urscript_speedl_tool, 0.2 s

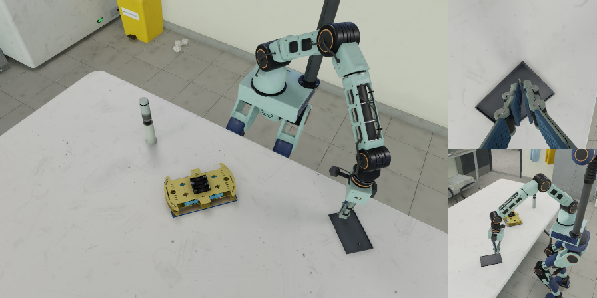R 440 1009 566, 1 100 -4, 30 3 95, 6. Base. Camera 1830, 3 77 63, 100 -3 0

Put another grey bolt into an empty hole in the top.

speedl(in_tool([0.147, -0.023, -0.009, -0.04, 0.37, -1.01]), a=5)
rq_move(245)
set_base([0.000, 0.000, 0.00])
